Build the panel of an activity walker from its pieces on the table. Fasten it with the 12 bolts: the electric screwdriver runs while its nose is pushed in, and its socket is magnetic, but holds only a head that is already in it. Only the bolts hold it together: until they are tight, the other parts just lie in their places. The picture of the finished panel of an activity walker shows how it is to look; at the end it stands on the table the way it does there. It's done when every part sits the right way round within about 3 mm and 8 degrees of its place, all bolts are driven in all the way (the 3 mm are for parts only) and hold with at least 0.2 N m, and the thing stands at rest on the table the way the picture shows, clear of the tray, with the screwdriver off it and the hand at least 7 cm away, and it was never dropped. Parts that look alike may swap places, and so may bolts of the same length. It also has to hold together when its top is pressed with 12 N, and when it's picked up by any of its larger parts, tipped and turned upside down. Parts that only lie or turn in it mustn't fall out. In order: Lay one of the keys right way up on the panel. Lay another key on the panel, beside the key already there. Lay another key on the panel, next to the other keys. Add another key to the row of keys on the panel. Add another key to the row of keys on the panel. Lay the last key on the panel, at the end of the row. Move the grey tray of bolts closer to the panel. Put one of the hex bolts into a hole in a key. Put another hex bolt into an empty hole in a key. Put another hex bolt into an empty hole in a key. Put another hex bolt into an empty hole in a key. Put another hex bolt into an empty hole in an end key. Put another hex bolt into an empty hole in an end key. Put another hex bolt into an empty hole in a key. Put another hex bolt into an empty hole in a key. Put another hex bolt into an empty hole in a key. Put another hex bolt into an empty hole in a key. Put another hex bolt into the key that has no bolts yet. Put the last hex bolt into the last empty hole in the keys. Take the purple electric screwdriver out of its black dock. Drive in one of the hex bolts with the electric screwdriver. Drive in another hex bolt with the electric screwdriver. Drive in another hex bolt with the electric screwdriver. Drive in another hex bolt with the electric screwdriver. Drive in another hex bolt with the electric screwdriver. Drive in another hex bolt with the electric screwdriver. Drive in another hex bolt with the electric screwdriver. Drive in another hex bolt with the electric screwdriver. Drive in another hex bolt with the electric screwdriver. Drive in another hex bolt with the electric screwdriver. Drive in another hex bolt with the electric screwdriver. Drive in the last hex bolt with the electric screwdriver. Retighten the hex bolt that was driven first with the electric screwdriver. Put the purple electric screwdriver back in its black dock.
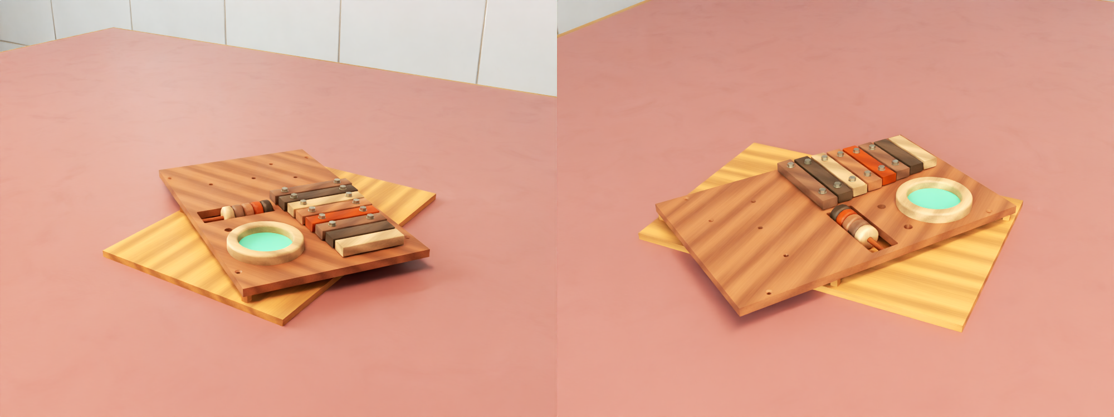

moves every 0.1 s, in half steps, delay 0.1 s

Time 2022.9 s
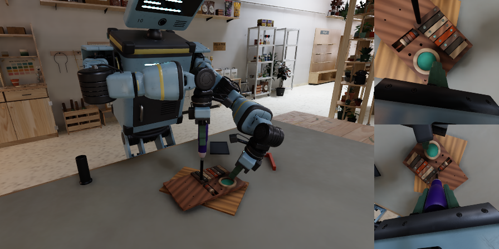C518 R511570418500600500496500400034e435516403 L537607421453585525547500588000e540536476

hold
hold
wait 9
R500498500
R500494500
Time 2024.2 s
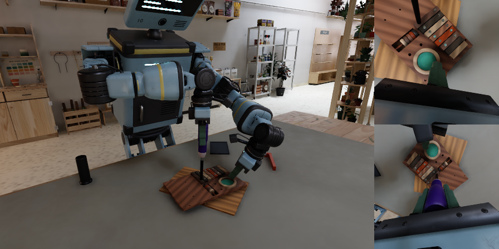C518 R511570418500600500496500400034e435516403 L537607421453585525547500588000e540536476

R500492500
R498490504
R495492509
R493494513
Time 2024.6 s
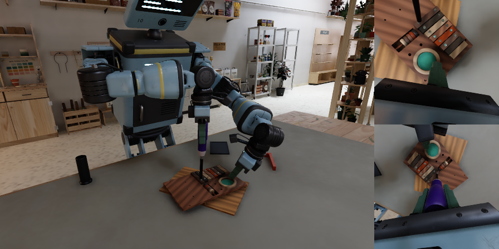C518 R510569419500600500496500400034e435515402 L537607421453585525547500588000e540536476

R494494512
R498496507
hold
hold
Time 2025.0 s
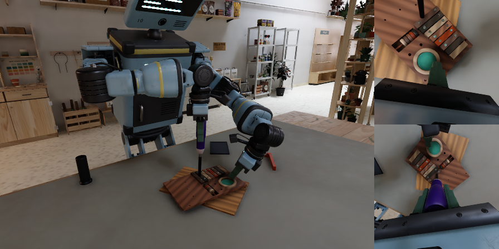C518 R509568421500600500495500400034e435515402 L537607421453585525547500588000e540536476

hold
hold
hold
hold
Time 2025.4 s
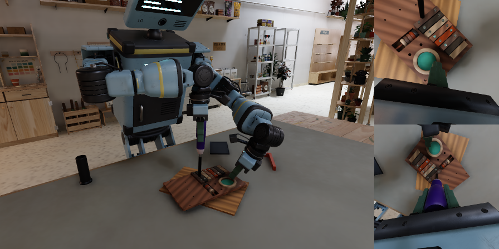C518 R509568421500600500495500400034e435515402 L537607421453585525547500588000e540536476

hold
hold
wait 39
R500498500500496500500
R499498498500490500500
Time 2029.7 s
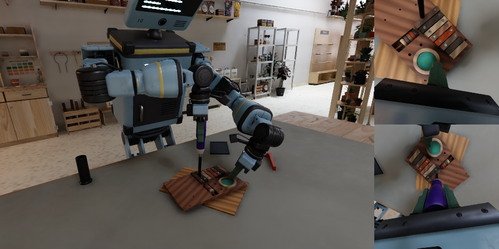C518 R509568421500600500497500400034e435515402 L537607421453585525547500588000e540536476

R497498500500480500500
R497500500500466500500
R496500498500456500500
R495498497500452500500
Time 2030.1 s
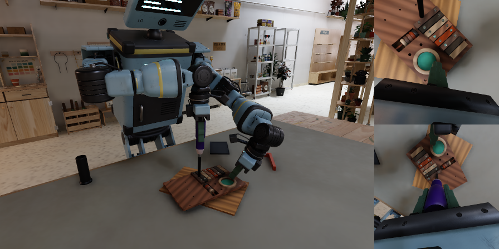C518 R509568421500600500516500401034e434515402 L537607421453585525547500588000e540536476

R495498497500452500500
R496498498500456500500
R496498498500462500500
R497498500500474500500
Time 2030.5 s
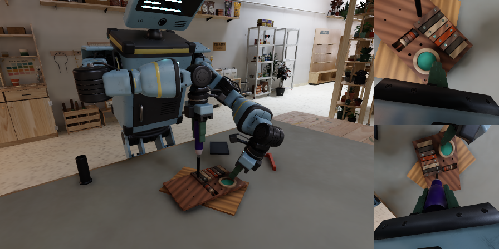C518 R507568420500600500551500414034e433514402 L537607421453585525547500588000e540536476

R499498498500486500500
R500498500500494500500
hold
hold
